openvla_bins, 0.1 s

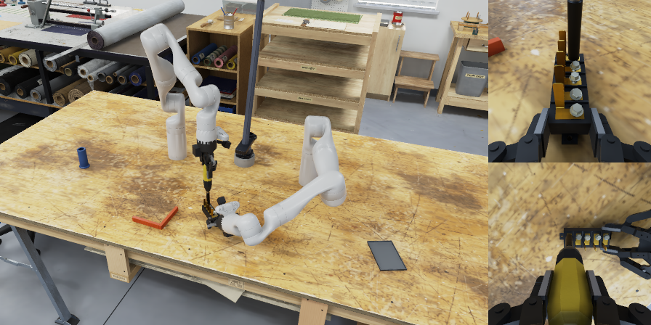R -141 31 1620, -2 85 52, 47 47 -75, 31. L -108 222 1640, -42 1 91, 88 -23 41, 36. Camera 1078, 3 -85 -53

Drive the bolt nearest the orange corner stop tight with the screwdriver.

128 127 128 128 128 128 1 128 128 128 128 128 128 79
